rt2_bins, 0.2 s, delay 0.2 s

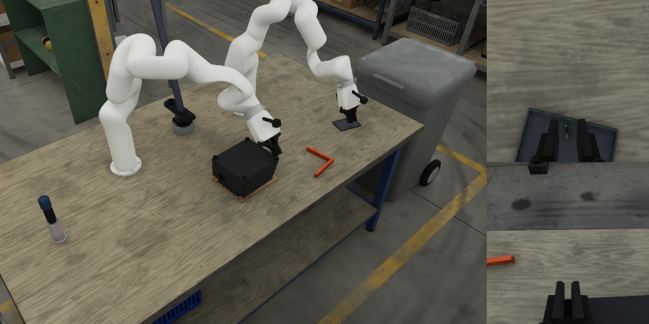R 510 86 154, 75 3 -66, 1 -100 -4, 6. L 483 612 56, 45 -4 -89, -7 -100 0, 18. Camera 1377 -847 1172, -57 50 -65, 66 75 1

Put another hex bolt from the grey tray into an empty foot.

0 127 128 128 128 128 128 255 128 128 128 128 128 128 204
